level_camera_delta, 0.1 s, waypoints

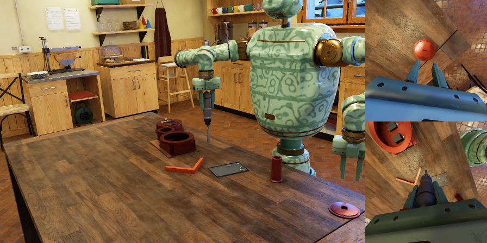R 86 353 1394, 0 100 0, 97 0 24, 36. L 492 486 934, 0 100 1, 88 1 -48, 30. Base. Camera 615, -2 29 96, 100 6 0

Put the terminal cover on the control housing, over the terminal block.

R500499500500500501490 L499518503 B500500500
